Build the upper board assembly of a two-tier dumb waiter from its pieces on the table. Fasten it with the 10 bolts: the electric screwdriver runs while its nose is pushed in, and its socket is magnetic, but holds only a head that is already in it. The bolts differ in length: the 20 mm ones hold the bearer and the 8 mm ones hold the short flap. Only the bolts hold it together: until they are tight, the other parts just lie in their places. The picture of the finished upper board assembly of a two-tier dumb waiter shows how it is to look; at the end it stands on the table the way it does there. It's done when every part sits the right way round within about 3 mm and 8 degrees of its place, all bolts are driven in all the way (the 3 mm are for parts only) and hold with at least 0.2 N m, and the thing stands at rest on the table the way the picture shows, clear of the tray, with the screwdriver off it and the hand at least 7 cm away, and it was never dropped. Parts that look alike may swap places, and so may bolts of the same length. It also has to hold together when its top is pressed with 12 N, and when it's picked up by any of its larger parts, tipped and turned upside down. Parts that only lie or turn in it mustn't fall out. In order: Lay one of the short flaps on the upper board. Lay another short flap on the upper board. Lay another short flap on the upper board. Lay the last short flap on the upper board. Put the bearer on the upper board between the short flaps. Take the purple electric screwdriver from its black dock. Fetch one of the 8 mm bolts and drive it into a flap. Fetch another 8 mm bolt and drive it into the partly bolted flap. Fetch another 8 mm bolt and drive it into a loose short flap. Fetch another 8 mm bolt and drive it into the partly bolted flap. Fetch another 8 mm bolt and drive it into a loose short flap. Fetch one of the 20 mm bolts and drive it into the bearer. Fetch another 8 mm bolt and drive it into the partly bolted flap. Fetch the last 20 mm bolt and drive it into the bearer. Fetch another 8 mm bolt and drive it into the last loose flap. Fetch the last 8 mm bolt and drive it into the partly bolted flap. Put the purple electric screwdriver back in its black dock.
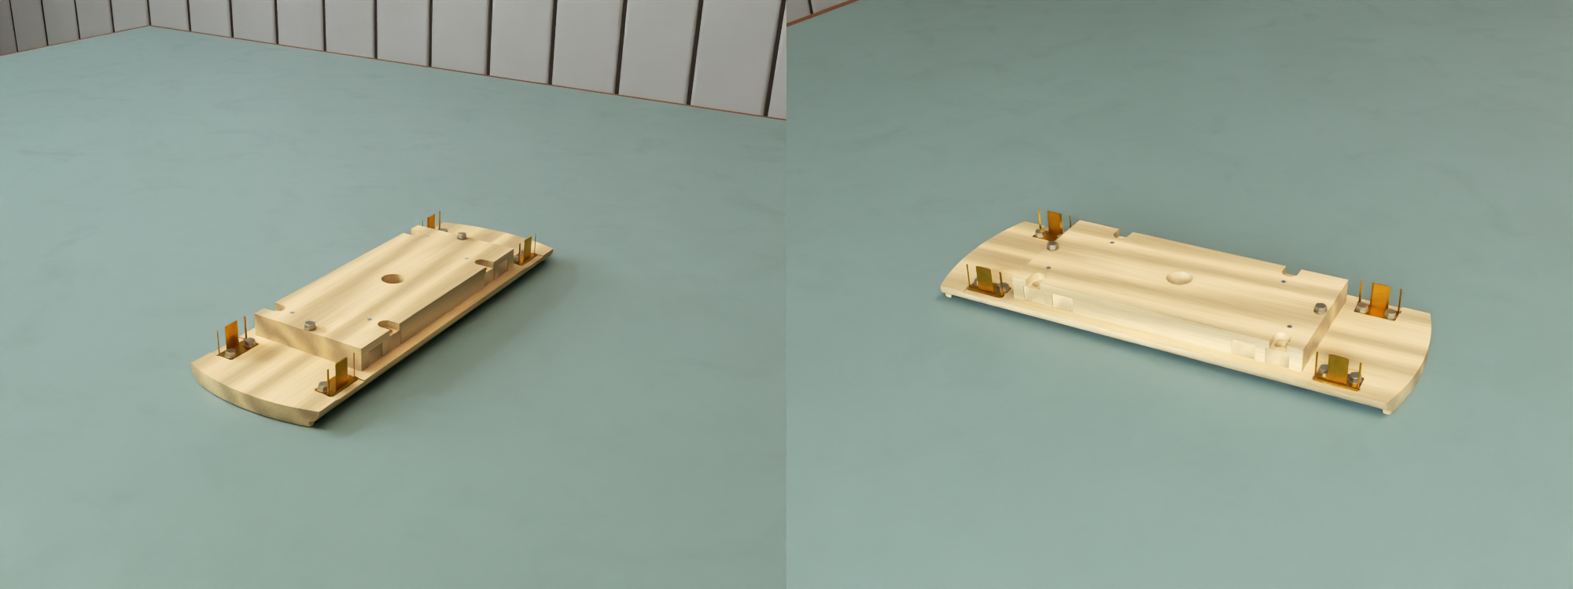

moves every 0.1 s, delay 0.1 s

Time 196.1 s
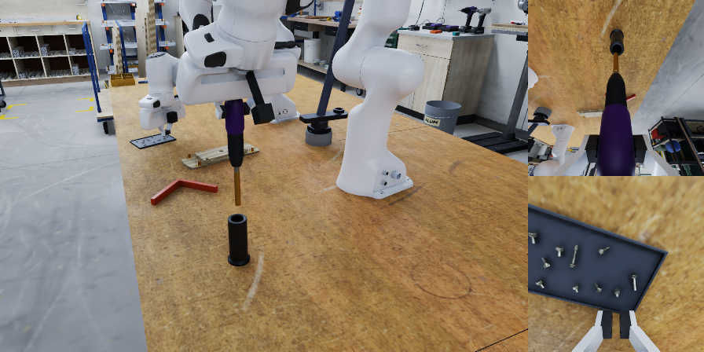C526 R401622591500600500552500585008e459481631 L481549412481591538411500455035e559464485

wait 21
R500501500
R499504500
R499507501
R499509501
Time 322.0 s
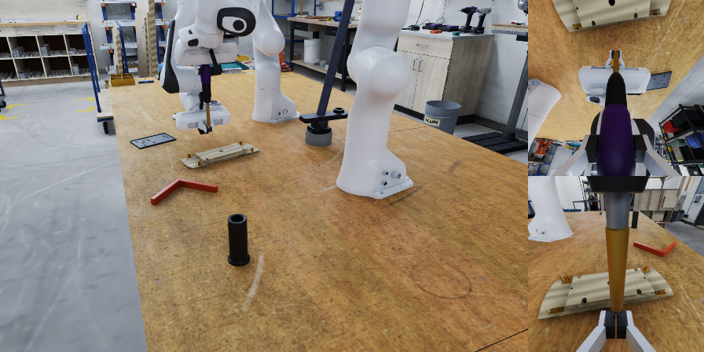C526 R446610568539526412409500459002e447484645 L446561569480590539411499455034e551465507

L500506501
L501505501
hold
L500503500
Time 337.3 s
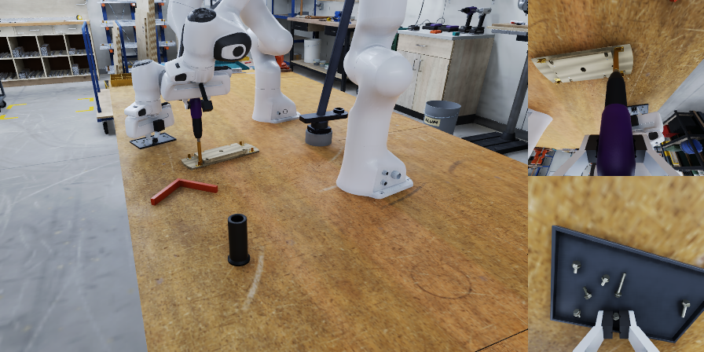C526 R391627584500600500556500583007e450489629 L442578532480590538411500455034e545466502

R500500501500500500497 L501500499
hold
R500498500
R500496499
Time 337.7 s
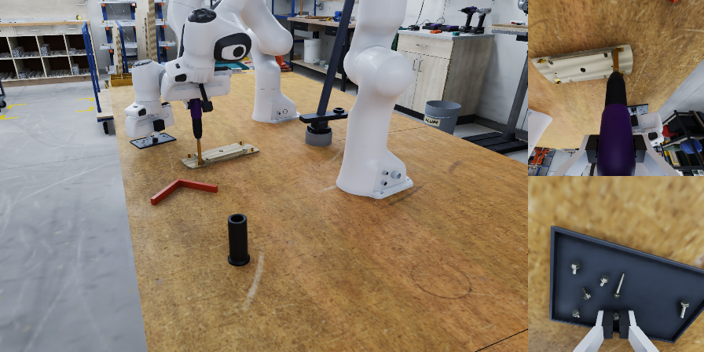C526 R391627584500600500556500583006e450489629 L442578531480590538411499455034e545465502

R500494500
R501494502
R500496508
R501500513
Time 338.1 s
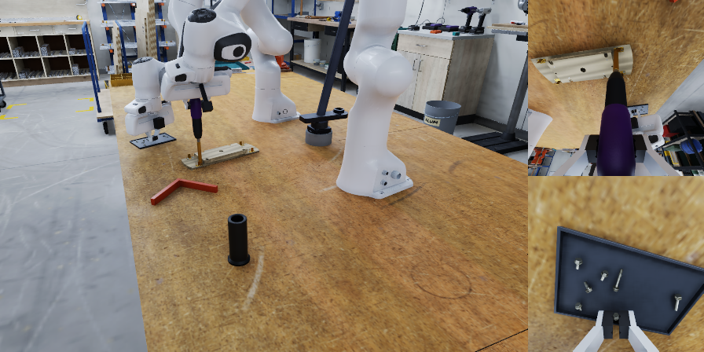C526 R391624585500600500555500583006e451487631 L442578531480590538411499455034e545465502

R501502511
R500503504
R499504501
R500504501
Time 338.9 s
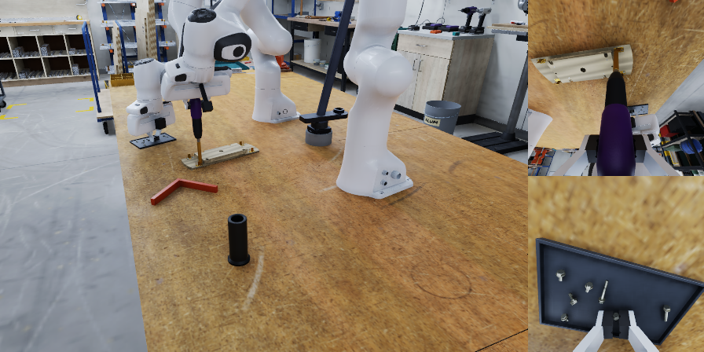C526 R391627588500600500556500583006e450488631 L442578531480590538411499455034e545465502

hold
R500500500500500500509
hold
R500500500
hold
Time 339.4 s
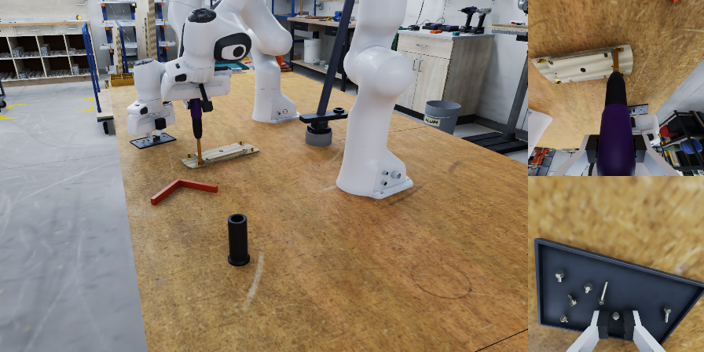C526 R391627588500600500556500583015e450488631 L442578531480590538411499455034e545465502

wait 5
R500497500
R501494499
R502491498
R504491497500500500493
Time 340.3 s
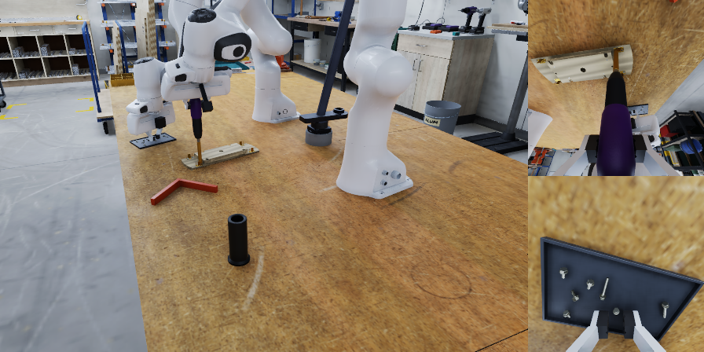C526 R391625588500600500556500583015e451487632 L442578531480590538411500455034e545465502

R505491496
R507493496
hold
hold
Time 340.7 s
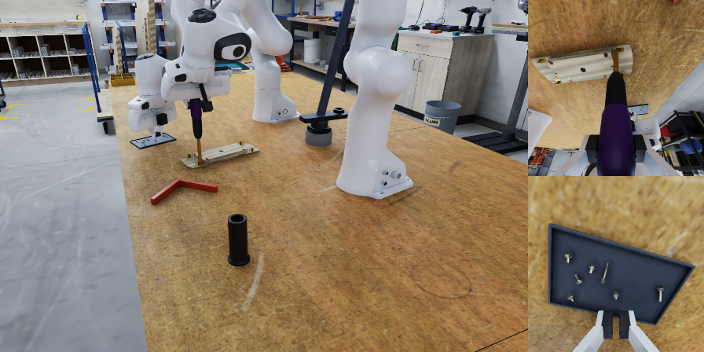C526 R394622586500600500556500583007e453485632 L442578531480590538411500455034e545465502

R500500500
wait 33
R500501500
R500504500 L500500500
R500507500
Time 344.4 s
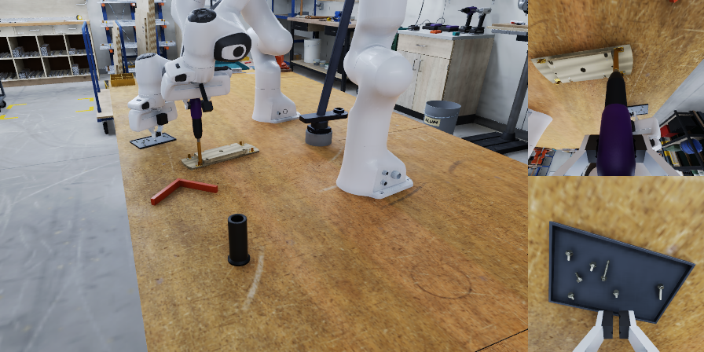C526 R394622586500600500556500583007e453485632 L442579531480590538411499455034e545466502

R499508500500499500500 L500500500
R499508500 L499500500
R500507500 L499501499
R500505500
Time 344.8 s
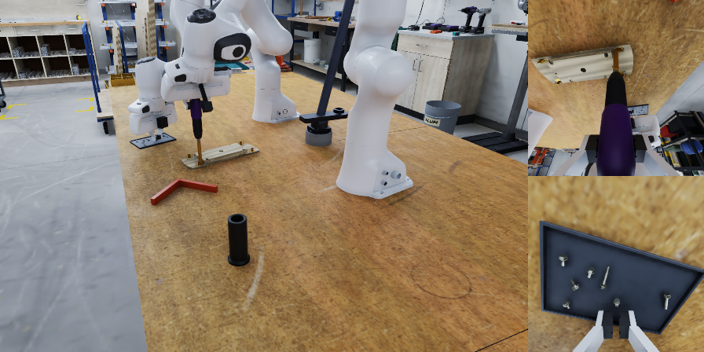C526 R393626586500600500555500584007e451487631 L442579531481590539410500455034e545466502

R500503499 L500500498
L501500499
R501501500
L501500500
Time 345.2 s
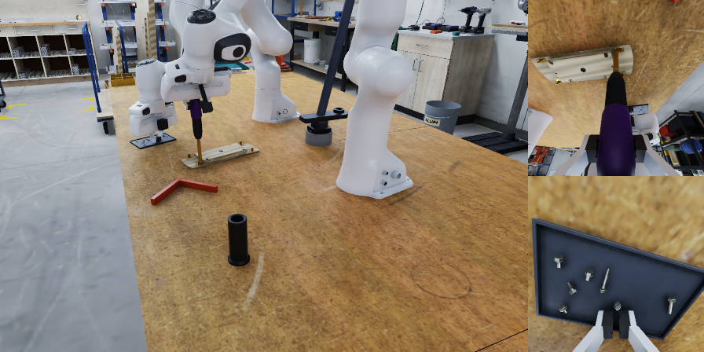C526 R393627586500600500555500584007e451488631 L442579531480590539411500455034e545466502

R500501501 L501500501
hold
R500501501 L500500502
R500501500 L499500501
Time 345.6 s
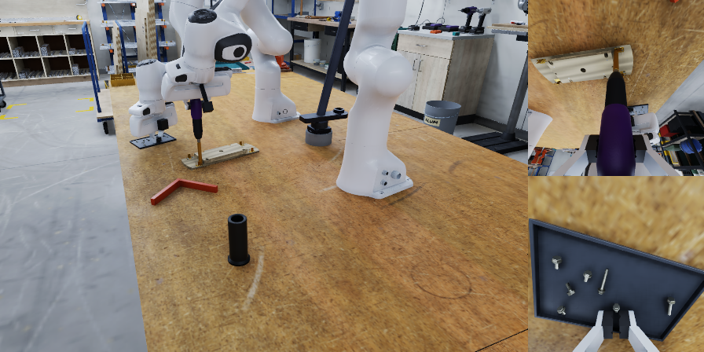C526 R393627586500600500555500584007e450488631 L442579531480590538411499455034e545466502

L498500501
R500500500500500500494
L500500500
L501500499
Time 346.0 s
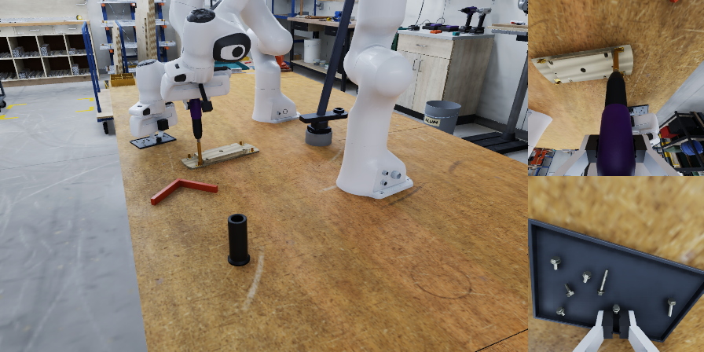C526 R393627586500600500555500584003e450488631 L442579531481590538411500455034e545466502

hold
hold
hold
hold
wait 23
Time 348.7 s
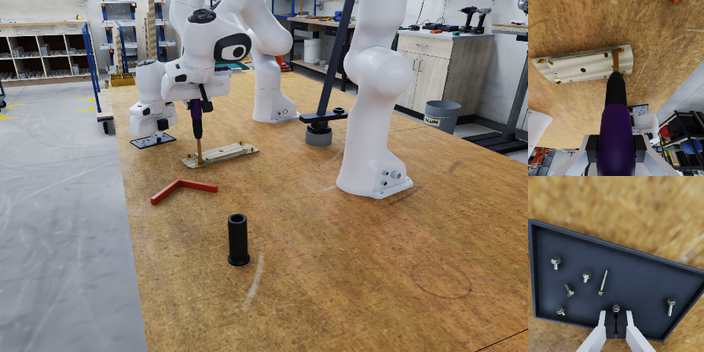C526 R393627586500600500555500584002e450488631 L442579531480590539411500455034e545466502

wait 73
R501499500
R501498500
R501495499
R500492500
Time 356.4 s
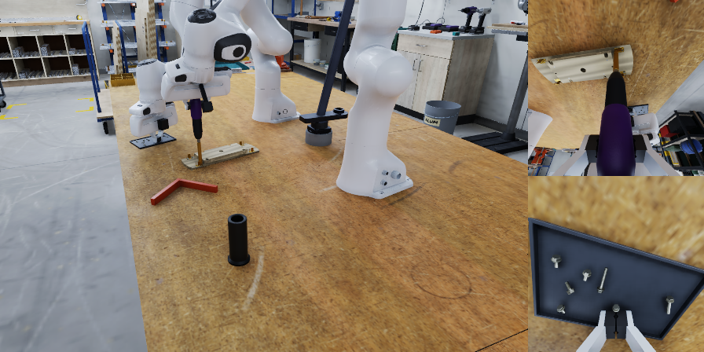C526 R394626586500600500555500584002e451487631 L442579531480590539411500455034e545466502

R500487499500501500500
R500485498500503499500
R504484495498508498500
R508486494497516497500
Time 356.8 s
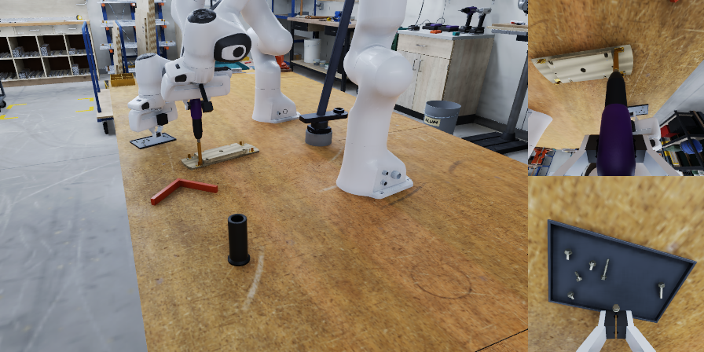C526 R394620585501600499560500580002e454484633 L442579531480590539411500455034e545466502

R514488490496524495500e511492501
R519491487494531493500
R521493484494534491500
R521495485495536490500
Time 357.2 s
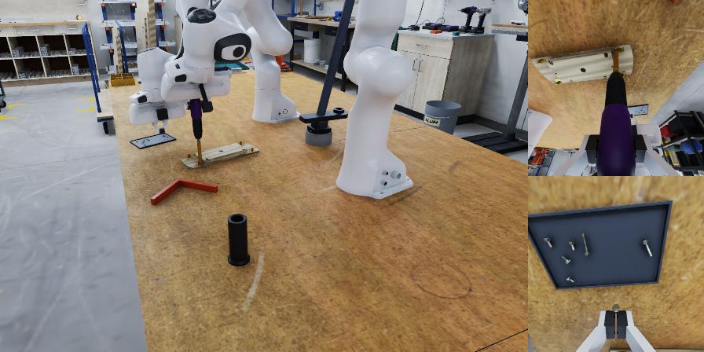C526 R402616580508599489589499546002e458480634 L442579531480590539411500455034e545466502

R522495484495536489500 L500500500
R521495483495535488500
R520494483496535486500
R521495484498534484500
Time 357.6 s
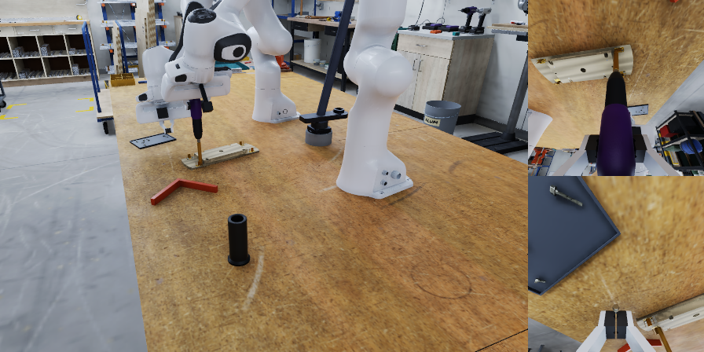C526 R411614573515596476598482493002e460479634 L442579531480590539411500455034e545466502

R521496484498534484500 L500501500
R521497484499533483500 L499502501
R521497485499533482500 L500503501
R521496486500532481500
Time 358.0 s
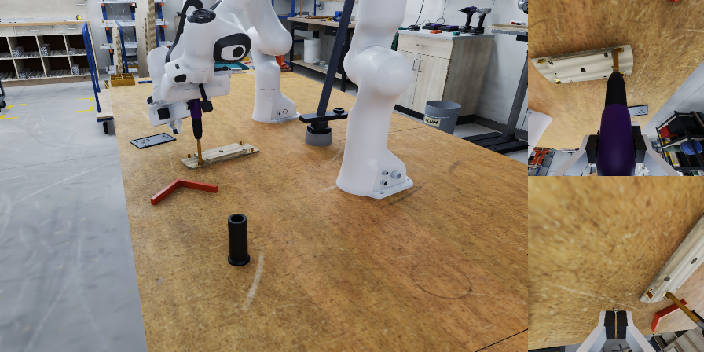C526 R420612566523590463574459447002e462478634 L442579531481590538411500455034e545466502

R521498486501532479500 L501503501
R520499485502531478500 L500504501
R521500484502530477500 L500505500
R521499484502529477500 L501504500
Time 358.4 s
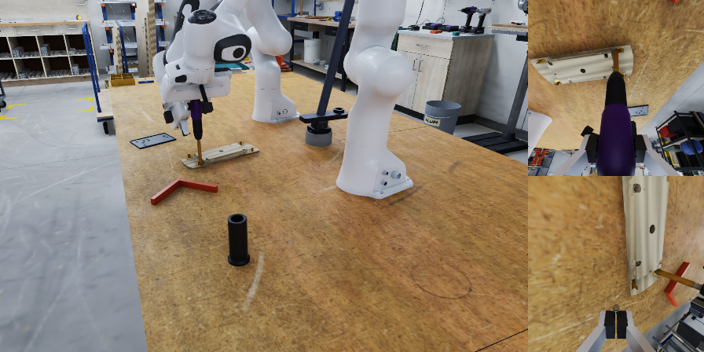C526 R429612559531582452525444421002e462479633 L442580532481590538411500455034e544466502

R520500484503528476500 L501504500
R520500484504527475500
R520501484505527474500
R521502482505526473500e498506492 L500504501
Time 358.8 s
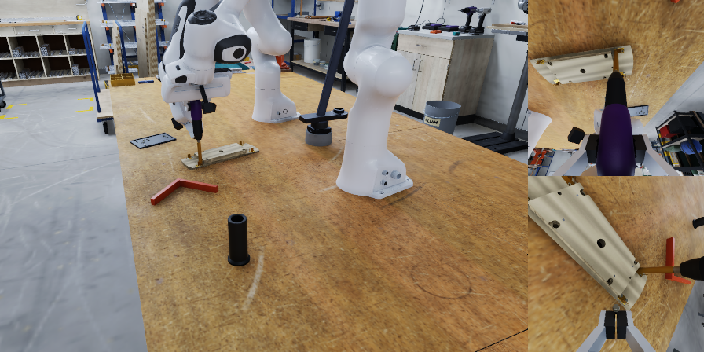C526 R439612551537571440462453420002e461480631 L442580531480590538411500455034e544466502

R521504483505525472500
R520506485506524471500 L501504500
R519507487506521472500
R517509488505517475500 L500504501
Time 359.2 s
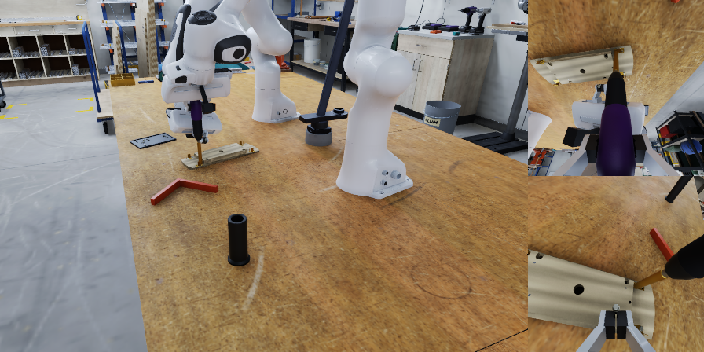C526 R446614545543561433426481436002e458484628 L442580531480590539411500455034e544466502

R512510492504513482500
R508511495502508488500
R504509498501504494500
R501508500
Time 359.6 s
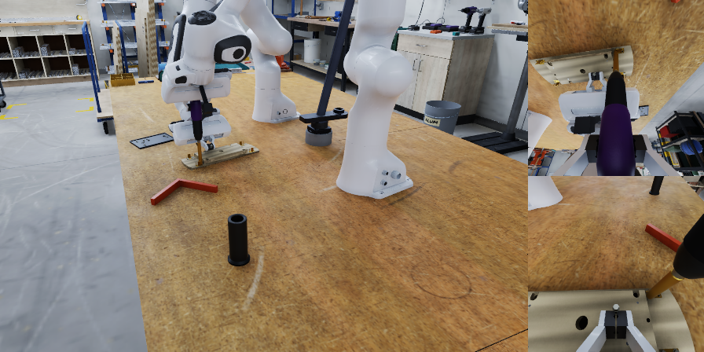C526 R450618542545555429415500447002e454488626 L442580531480590538411500455034e544466502

R500505500
R501505500
L501503500
R500502499
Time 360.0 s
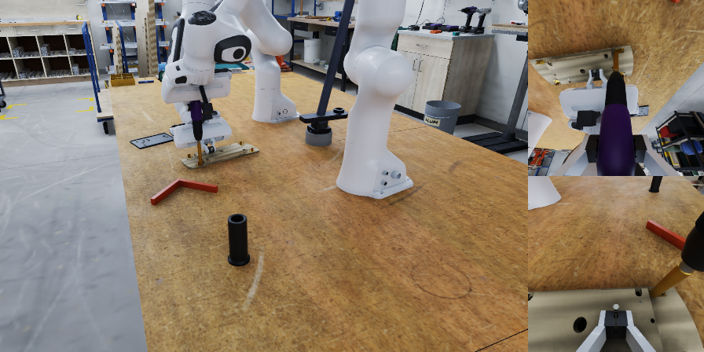C526 R450620542544555429415500447002e453489625 L442580531480590538411500455034e544466502

hold
L500504501
hold
hold
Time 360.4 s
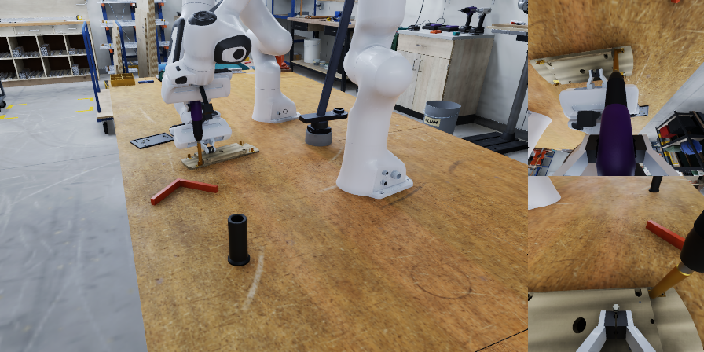C526 R450620542545555429415500447002e453489625 L442580531480590538411500455034e544466502

hold
L501504500
hold
hold
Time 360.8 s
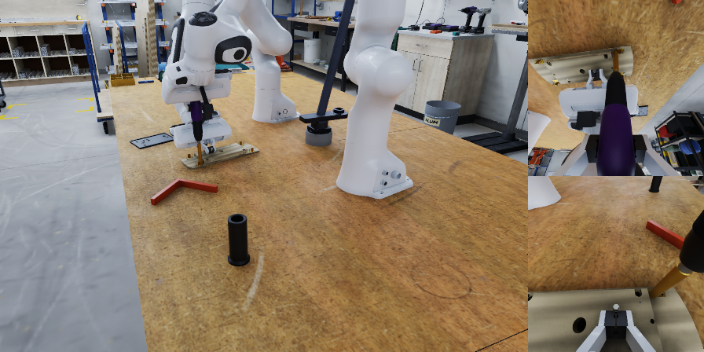C526 R450620542545555429415500447002e453489625 L442580531480590538411499455034e544466502

L500503501
hold
hold
hold
